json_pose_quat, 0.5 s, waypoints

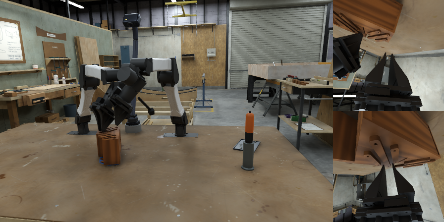R 392 -12 129, 55 -33 -77, 48 88 -4, 20. L 476 99 185, 19 -66 -73, 90 42 -15, 14. Camera 1331 450 419, -96 -17 -21, -17 99 -3
{"right": {"position": [0.392, -0.012, 0.129], "rotation": [0.324, 0.228, 0.913, -0.100], "gripper": 0.020}, "left": {"position": [0.476, 0.099, 0.185], "rotation": [0.269, 0.477, 0.797, -0.254], "gripper": 0.014}}

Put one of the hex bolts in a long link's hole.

{"right": {"position": [0.388, -0.026, 0.164], "rotation": [0.262, 0.106, 0.958, -0.040]}, "left": {"position": [0.406, 0.250, 0.155], "rotation": [0.251, 0.254, 0.919, -0.167]}}
